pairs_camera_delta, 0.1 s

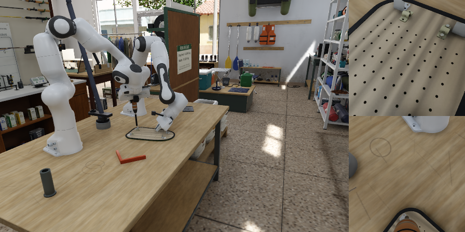R -267 -100 1570, -16 62 77, 93 -16 33, 33. L -115 86 1576, -67 75 4, -27 -28 92, 1. Camera 605, -2 -95 -32

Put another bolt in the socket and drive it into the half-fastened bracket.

R: position x=+1 y=+7 z=+2 grip=-10 | L: position x=-1 y=+5 z=+2 rotation rx=+0.8 ry=-0.4 rz=+1.2 grip=+5
